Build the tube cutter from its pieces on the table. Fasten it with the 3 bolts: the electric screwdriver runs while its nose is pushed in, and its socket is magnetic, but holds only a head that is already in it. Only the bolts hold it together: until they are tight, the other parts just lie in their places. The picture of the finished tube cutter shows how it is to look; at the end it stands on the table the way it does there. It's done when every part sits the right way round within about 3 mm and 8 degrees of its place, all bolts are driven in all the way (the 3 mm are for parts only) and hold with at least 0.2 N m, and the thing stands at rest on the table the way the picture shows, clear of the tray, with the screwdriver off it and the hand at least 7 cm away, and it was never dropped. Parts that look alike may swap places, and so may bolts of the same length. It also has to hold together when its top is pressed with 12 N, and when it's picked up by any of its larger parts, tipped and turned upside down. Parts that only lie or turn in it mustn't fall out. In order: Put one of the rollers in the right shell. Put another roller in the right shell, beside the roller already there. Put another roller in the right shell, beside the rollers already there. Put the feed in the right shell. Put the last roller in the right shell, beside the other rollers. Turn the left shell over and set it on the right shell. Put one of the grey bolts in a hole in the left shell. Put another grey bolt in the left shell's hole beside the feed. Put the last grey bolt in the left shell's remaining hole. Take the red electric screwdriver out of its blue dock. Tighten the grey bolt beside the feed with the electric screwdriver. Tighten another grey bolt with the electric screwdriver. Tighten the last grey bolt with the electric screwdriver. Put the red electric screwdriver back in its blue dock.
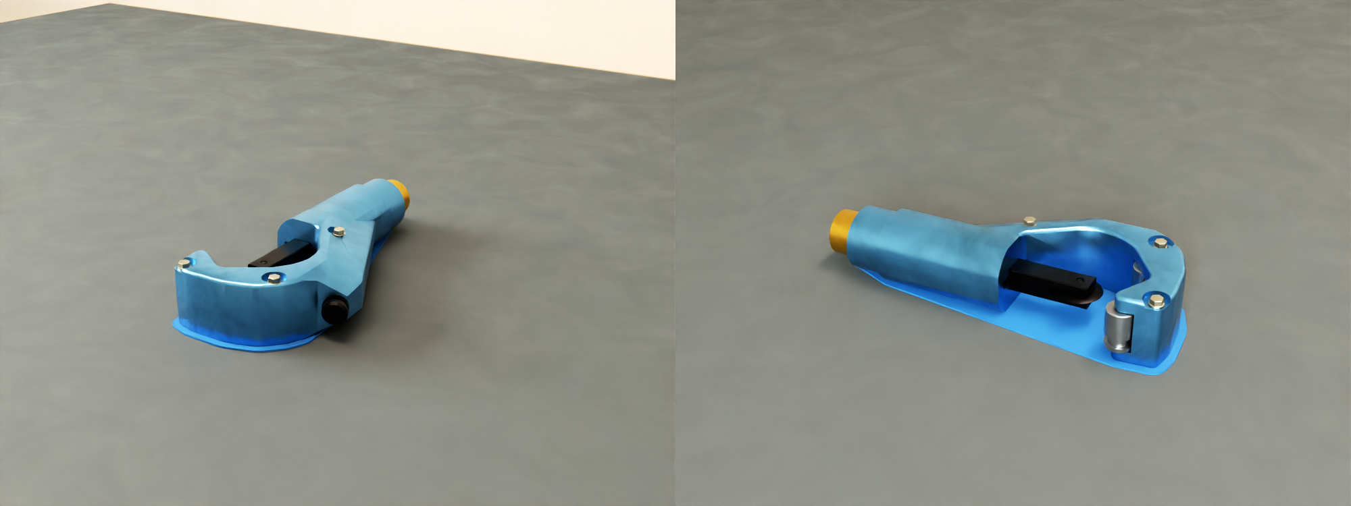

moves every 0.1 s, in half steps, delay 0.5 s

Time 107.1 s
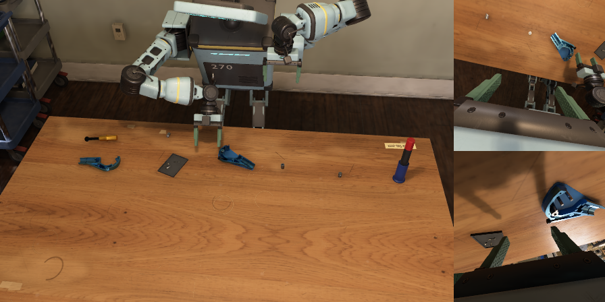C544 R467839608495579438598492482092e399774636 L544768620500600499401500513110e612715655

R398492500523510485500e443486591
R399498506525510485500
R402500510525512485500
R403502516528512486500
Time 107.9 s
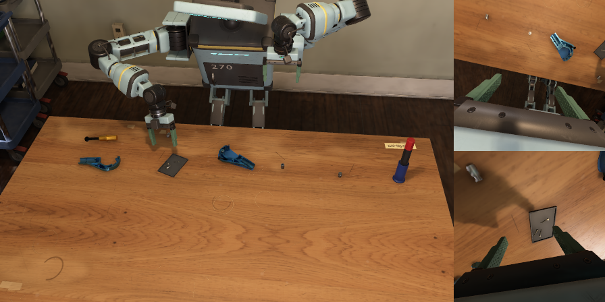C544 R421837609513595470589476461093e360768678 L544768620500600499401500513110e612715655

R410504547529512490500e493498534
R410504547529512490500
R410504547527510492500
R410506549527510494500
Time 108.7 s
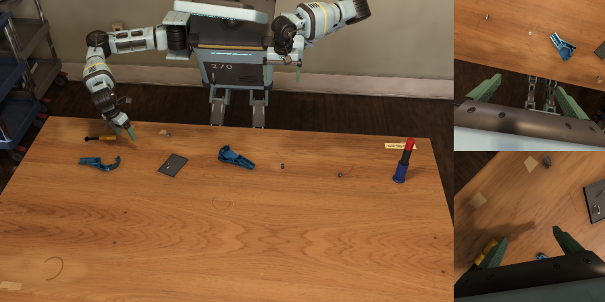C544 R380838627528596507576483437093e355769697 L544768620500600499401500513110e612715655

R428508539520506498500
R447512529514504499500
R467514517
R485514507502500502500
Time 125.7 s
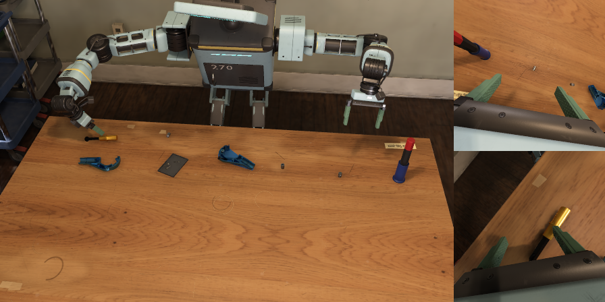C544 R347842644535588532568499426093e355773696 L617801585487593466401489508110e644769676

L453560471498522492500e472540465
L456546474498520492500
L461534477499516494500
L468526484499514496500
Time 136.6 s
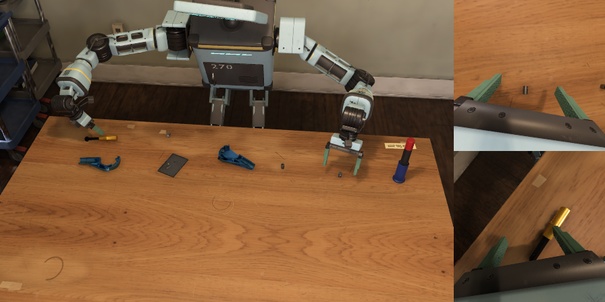C544 R347842644535588532568499426093e355772695 L599838569485593466410501544106e632801659

L504524511470490512500
L500530510480494510500
L501522504489498506500
L500514502
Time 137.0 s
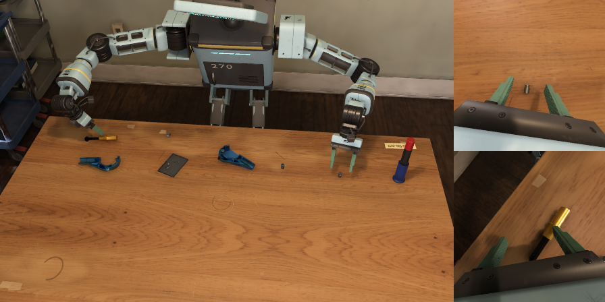C544 R347842644535588531568499426093e355772695 L601841572482584449407503536056e638796670

L500508500
hold
hold
hold
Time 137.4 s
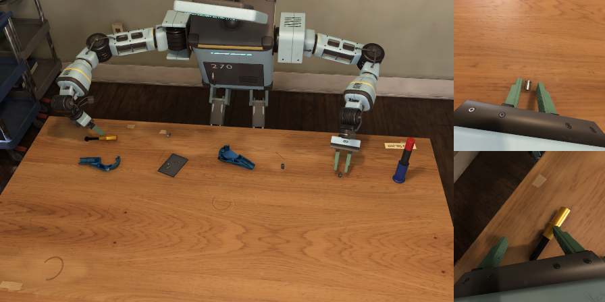C544 R347842644535588531568499426093e355772695 L602847574479571432405501530030e643783678

hold
hold
hold
hold
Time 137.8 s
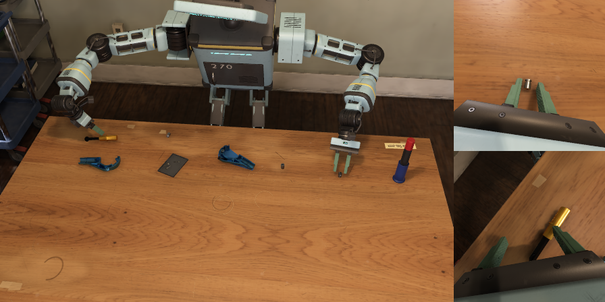C544 R347842644535588531568499426093e355772695 L602848574479571432405501530030e643784678

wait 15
L502504500
L504506497
L502508500
L500508500
L500508500
L500506500
L500506500
L500506500
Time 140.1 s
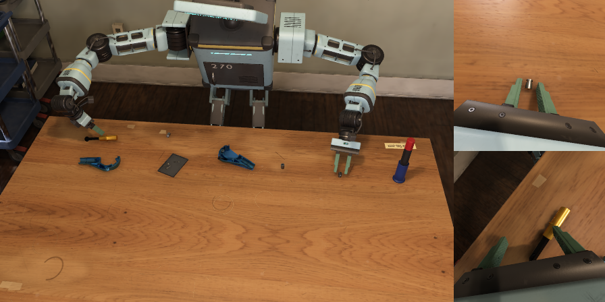C544 R347842644535588532568499426093e355772695 L603849574479571432405501530030e643785678

L500500500
hold
hold
hold
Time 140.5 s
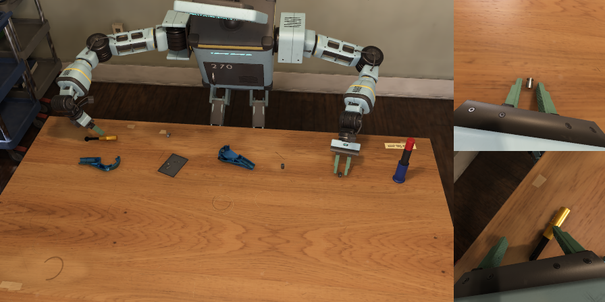C544 R347842644535588531568499426093e355772695 L602850574479570432405501530030e643787678

hold
hold
L500500500500500500470
hold
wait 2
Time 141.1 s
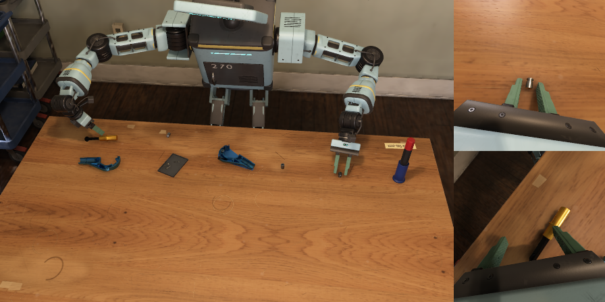C544 R347842644535588532568499426093e355772695 L602850574479571432405501530030e643787678

hold
hold
hold
hold
hold
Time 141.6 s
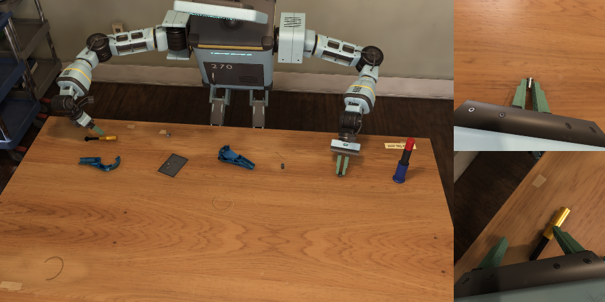C544 R347842644535588531568499426093e355772695 L602850574479571432405501530013e643787678

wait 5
L500496500
L498486500
L489478504499506496500
L467474511497518486500
L444476517493532475500
L422482526488546464500
L408488531485554458500
L408490529483558457500
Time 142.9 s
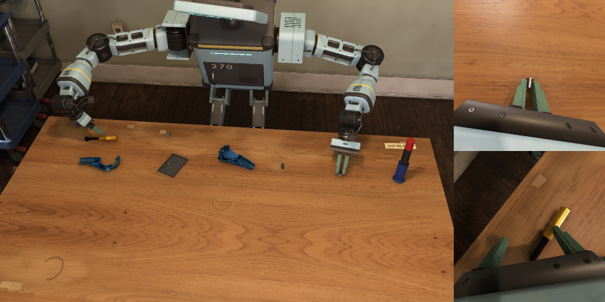C544 R347842644535588532568499426093e355772695 L601848575479571432405502532013e643784678

L410492529483560457500
L414492528483560457500
L418492527481560457500
L419492525481560457500
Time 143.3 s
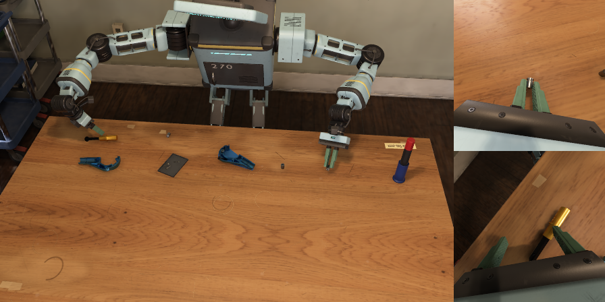C544 R347842644535588532568499426093e355772695 L586843580476571434424528558013e643786677

L421492524479560459500
L421492524477560460500
L423494524477558460500
L423494524476560460500
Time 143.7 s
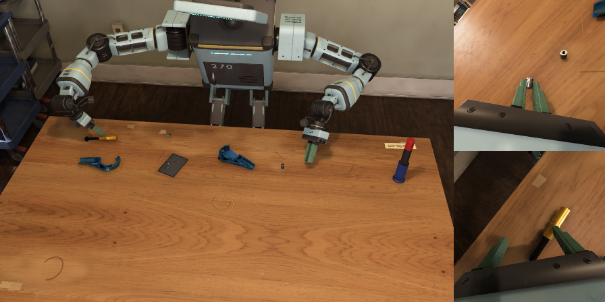C544 R347842644535588532568499426093e355772695 L567842586470571437470556577013e639795673

L423494524476560460500
L425494523474558460500
L423492524474560460500
L421492524472560461500
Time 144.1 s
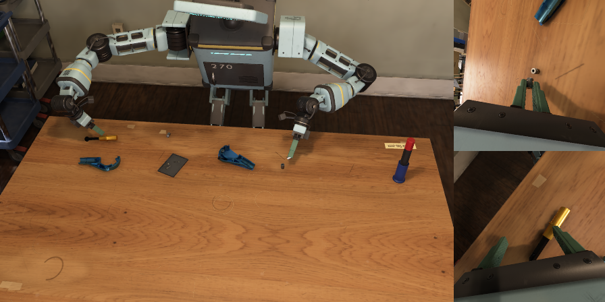C544 R347842644535588532568499426093e355772695 L549840591465572440525569568013e634803666

L420494527472560463500
L418494527472560465500
L416492527470560465500
L413490526468560464500
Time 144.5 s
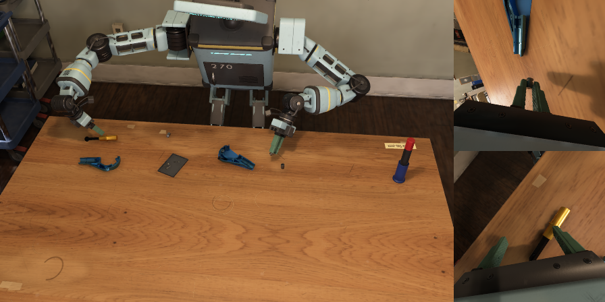C544 R347842644535588532568499426093e355772695 L532839597460571442569564532013e626809656

L410492529468558466500
L406494529467558468500
L410498529469554470500
L423504524474542475500
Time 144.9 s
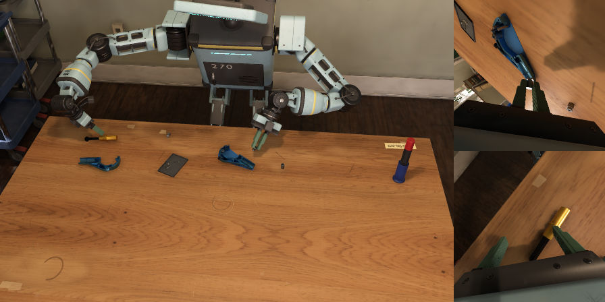C544 R347842644535588532568499426093e355772695 L514837602455571446589543483013e614813644

L442510518482530483500
L469516510
L491516504500504500500
L500510502
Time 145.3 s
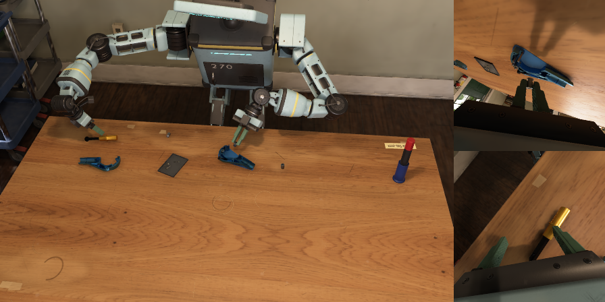C544 R347842644535588532568499426093e355772695 L494836609450570449578511439013e597814632

L502504500500500500500
hold
hold
hold
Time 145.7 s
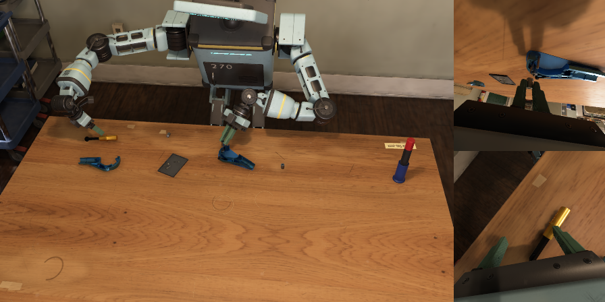C544 R347842644535588532568499426093e355772695 L486839611449570451569500428013e590814629

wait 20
L500502500
L500504500
L500506500
L500506500
L500506500
hold
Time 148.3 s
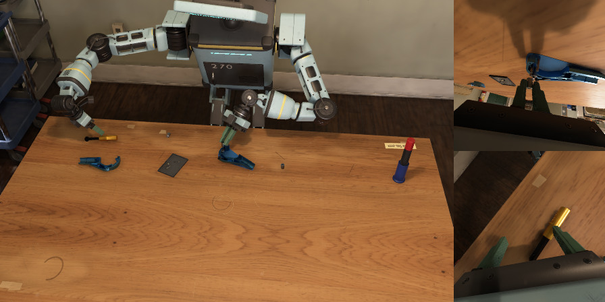C544 R347842644535588531568499426093e355772695 L486839611449570451569500428013e590814629

L500502500
hold
L498502500
hold
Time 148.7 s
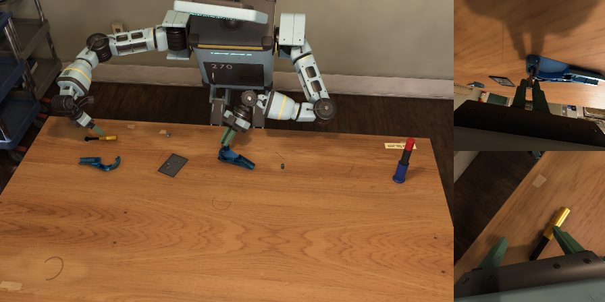C544 R347842644535588531568499426093e355772695 L486840611449570451569500428013e590815629

L500502500
hold
L500506500
L500508500
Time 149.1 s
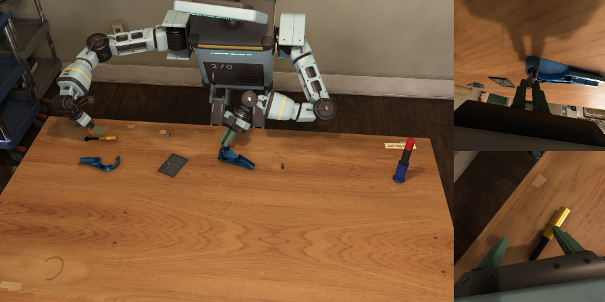C544 R347842644535588531568499426093e355772695 L486841611449570451569500428013e590815630

L500510500
L500510500
L500510500
L502510500
L502510500
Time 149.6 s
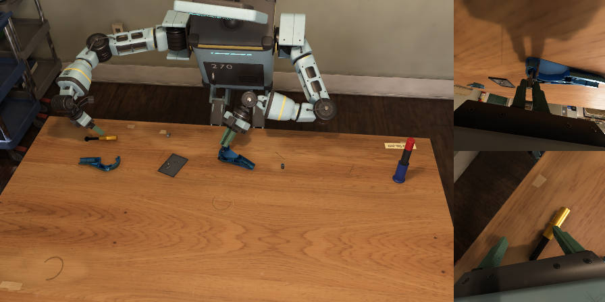C544 R347842644535588531568499426093e355772695 L486842611449570451569500428013e590816630

L500510500
hold
hold
hold
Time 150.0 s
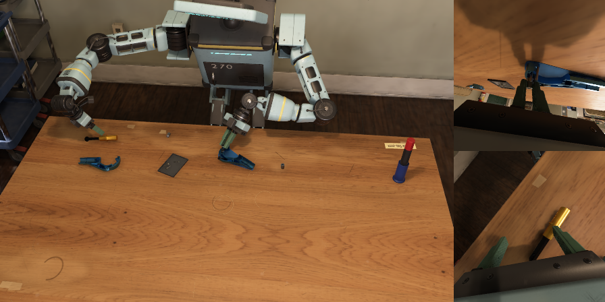C544 R347842644535588531568499426093e355772695 L486844611449570450569500428013e591817631

hold
hold
hold
L502500500500500500515
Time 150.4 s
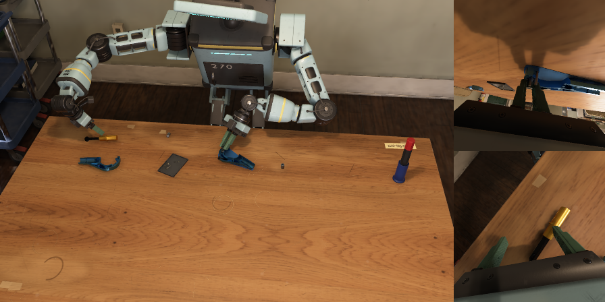C544 R347842644535588531568499426093e355772695 L486846611449570451569500428013e591817631

L502500500500500500505
hold
hold
hold
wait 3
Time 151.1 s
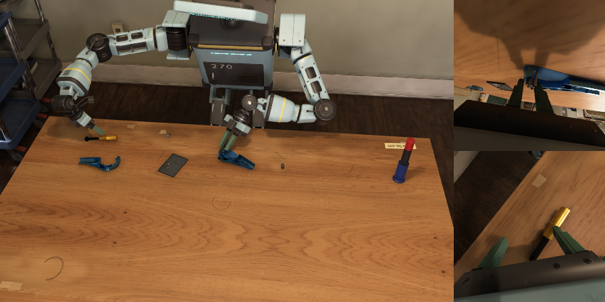C544 R347842644535588531568499426093e355772695 L486846611449570451569500428025e591817631

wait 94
L500496500
L500486500
L508476500504498499528
L527470505512496498500
L555472507523492493500
L581480508537488490500
L597490505544482487500
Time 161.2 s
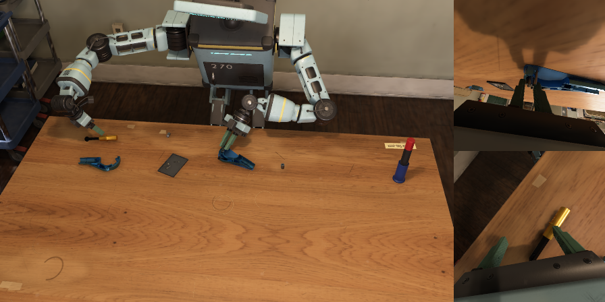C544 R347842644535588532568499426093e355772695 L486845611449570451569500428018e591817631

L605494497549478482500
L605498485551476479500
L597502466551474477500
L588506449550474475500
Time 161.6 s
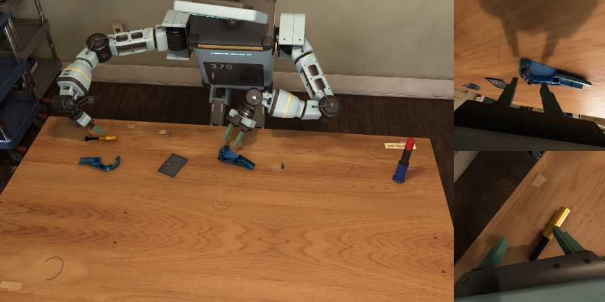C544 R347842644535588531568499426093e355772695 L497839613455580461574509433046e598810630

L577506435547474472500
L570506431543474471500
L565506430537476470500
L562506432531478473500
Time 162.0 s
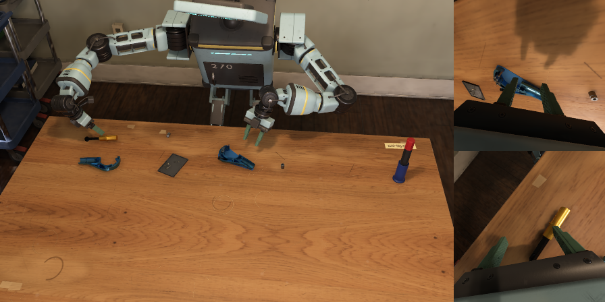C544 R347842644535588531568499426093e355772695 L517838610470594483585518450046e608802632

L551504441524484477500e465472470
L540504455517490482500e472466475
L527502470510492488500
L515502483503496493500e492484491
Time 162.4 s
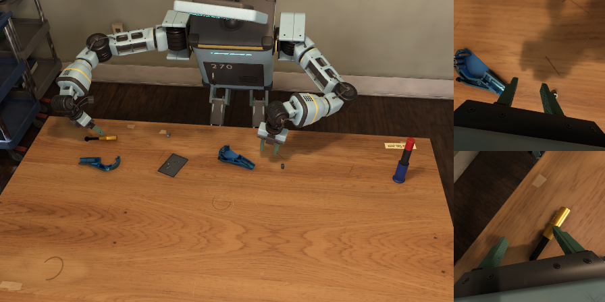C544 R347842644535588532568499426093e355772695 L536840594493599516597511476046e605795626

hold
L502498498
hold
hold
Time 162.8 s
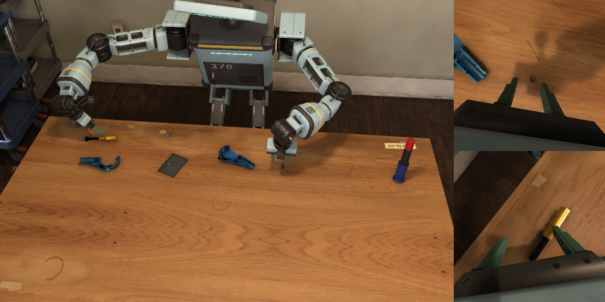C544 R347842644535588531568499426093e355772695 L544840585503596529599501486046e599791622

hold
hold
hold
hold
hold
